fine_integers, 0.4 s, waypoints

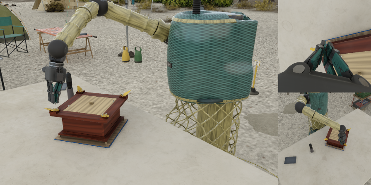R 849 151 194, 21 13 -97, -89 -38 -24, 6. Base. Camera 788 1322 661, -27 -89 -37, -96 30 -1
84933,15078,19387,-24372,15958,-1499,589,0,0,0

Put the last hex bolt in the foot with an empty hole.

85006,15010,18566,-24357,15896,-1482,24,1,0,-1
